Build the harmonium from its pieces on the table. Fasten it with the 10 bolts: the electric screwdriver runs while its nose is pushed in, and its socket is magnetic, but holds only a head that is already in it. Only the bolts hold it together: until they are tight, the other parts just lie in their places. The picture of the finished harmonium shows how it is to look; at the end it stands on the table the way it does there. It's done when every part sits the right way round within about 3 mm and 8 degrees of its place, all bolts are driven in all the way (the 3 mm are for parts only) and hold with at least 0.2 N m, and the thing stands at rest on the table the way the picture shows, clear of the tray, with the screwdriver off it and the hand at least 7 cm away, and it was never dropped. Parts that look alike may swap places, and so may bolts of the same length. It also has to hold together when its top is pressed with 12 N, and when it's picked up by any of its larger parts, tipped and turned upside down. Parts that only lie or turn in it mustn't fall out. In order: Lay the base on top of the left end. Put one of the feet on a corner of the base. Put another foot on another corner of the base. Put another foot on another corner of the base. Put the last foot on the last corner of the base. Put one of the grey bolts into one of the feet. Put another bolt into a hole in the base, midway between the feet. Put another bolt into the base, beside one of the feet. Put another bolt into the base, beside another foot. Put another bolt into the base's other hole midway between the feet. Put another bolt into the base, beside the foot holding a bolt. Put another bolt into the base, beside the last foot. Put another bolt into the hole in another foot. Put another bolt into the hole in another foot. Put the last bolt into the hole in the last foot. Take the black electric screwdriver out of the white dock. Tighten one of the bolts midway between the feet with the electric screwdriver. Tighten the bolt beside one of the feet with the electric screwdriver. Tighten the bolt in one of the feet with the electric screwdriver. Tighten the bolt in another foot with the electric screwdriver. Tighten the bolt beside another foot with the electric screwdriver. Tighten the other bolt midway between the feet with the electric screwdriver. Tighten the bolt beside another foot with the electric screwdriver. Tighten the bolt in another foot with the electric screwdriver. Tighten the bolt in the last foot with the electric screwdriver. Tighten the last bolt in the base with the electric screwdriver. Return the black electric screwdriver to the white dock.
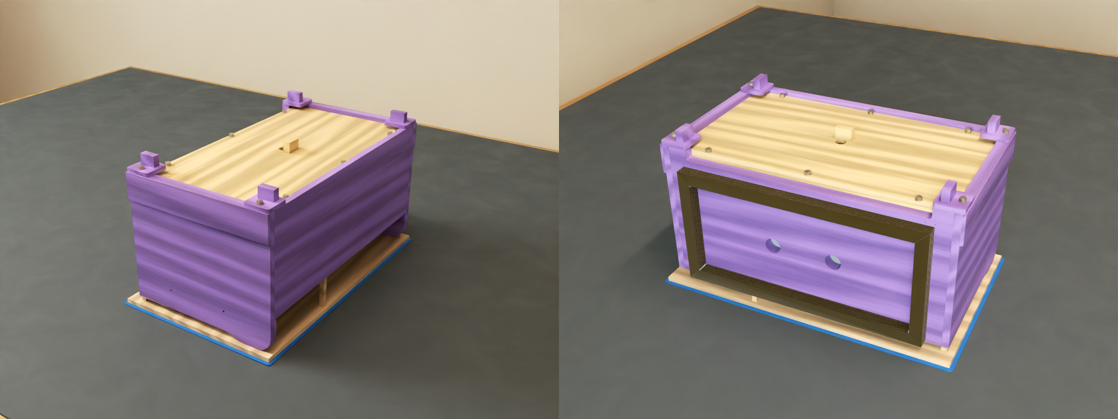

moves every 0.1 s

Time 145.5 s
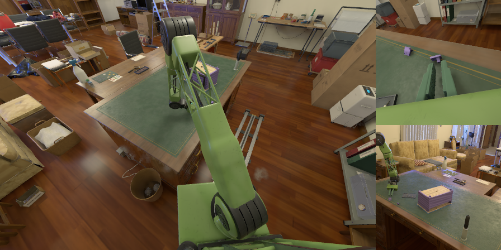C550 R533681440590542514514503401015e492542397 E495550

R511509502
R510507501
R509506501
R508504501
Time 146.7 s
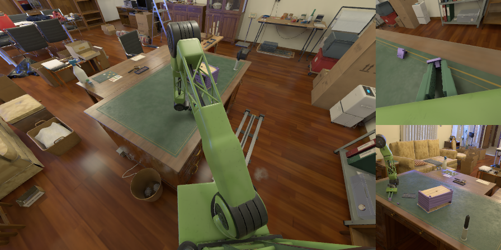C550 R540686441590542514513503401012e496546402 E495550

hold
hold
hold
hold
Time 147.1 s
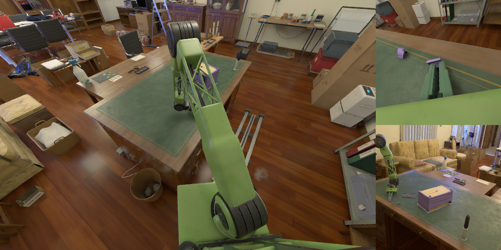C550 R540686441590542514514503401007e496546402 E495550

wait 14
R500495500
R501490500
R500484500
R500479502501501500500
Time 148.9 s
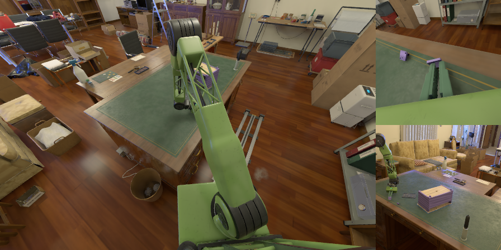C550 R540682441590542514514503401007e497543400 E495550

R500469506505503502500
R502462512509506504500
R502459519514510507500
R502462526519514509500
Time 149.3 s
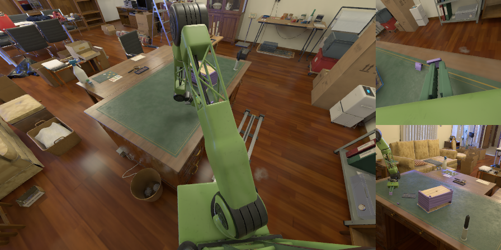C550 R541666447588546511504517401007e503530392 E495550

R502467530522516510500
R502473531522516511500
R501478532523516511500
R502480532523516511500
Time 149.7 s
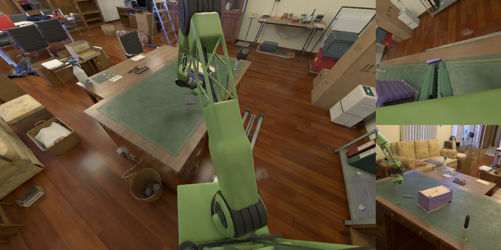C550 R542653460582557507476546415007e511522388 E495550

R502482533523516511500
R502484533523516511500
R502487533523516511500
R503489533524516512500
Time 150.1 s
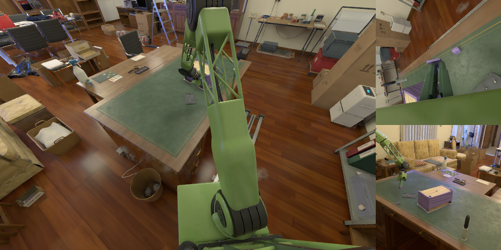C550 R544645473574567509448564443007e518519387 E495550

R502489533524516512500
R502490532523516511500
R502491532523516511500
R502492533523516511500
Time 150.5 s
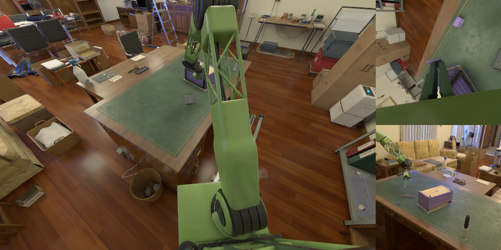C550 R546640486564575516427566483007e523518387 E495550

R502493533523516511500
R502494533524516511500
R502495533524516511500
R502496533523516511500
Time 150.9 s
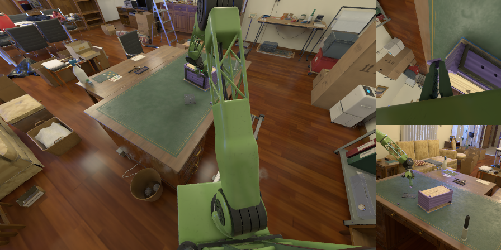C550 R547637499557577528418552524007e526519389 E495550

R502498533523516511500
R502498532523516511500
R503500531523516511500
R503502531522515510500
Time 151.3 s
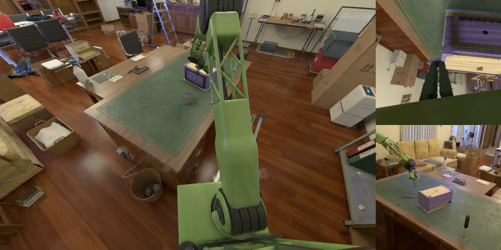C550 R549637511552575540422524557007e528523393 E495550

R502505526518512508500
R501508519514509506500
R500509512509505504500
R500510506505503502500
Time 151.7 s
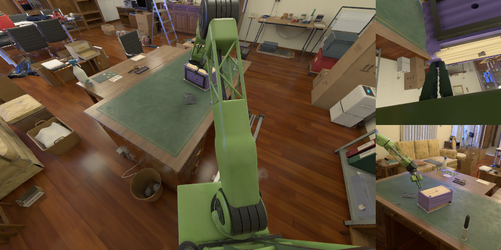C550 R549640519551571548429503571007e528528397 E495550

R500509502
R500506500
R500502500
hold
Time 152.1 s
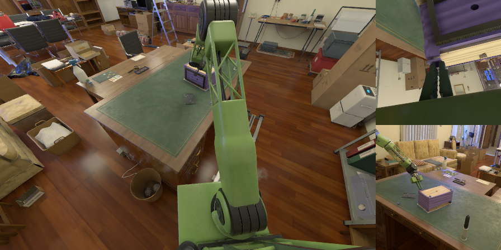C550 R549643520551570549430501572007e528530398 E495550

hold
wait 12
R500502500
R500504500
R500505500
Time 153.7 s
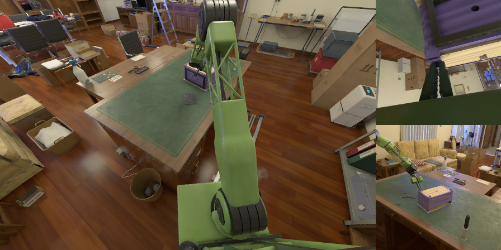C550 R549644520551571549430501572007e528530399 E495550

hold
R500502500
R500502500
R500502500
R500503500
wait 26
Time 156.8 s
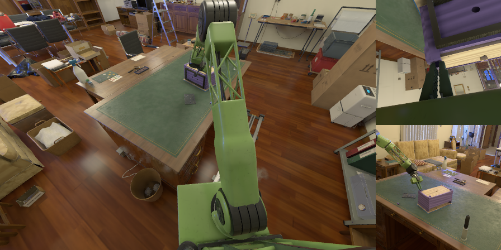C550 R549644520551570549430501572007e528531399 E495550

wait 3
R500501500
R500500500
hold
R500500500500500500515
R500500500500500500505
hold
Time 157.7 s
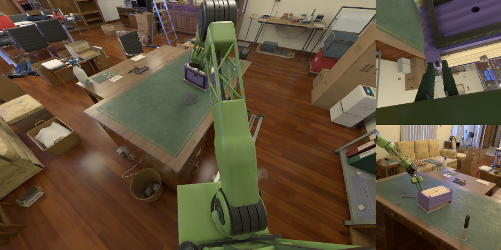C550 R549644520551570549430501572017e528530399 E495550

hold
R500498500
R499493499
R499487498500500501500
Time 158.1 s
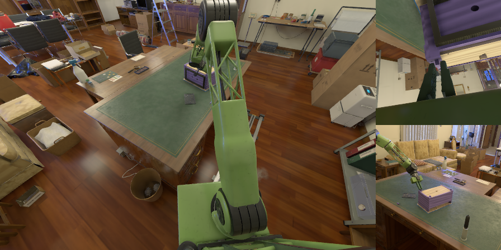C550 R549643520551570549430501572012e528530398 E495550

R499484496499501503500
R502485490499505507500
R504489480498510514500
R506493473497514520500
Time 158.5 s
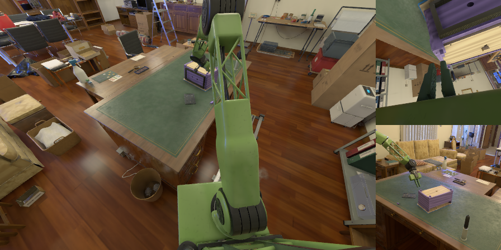C550 R550637513545579542439493579012e530524394 E495550

R507498470496515524500
R507504469495516525527
R507506468495516524500
R505508469496516524500
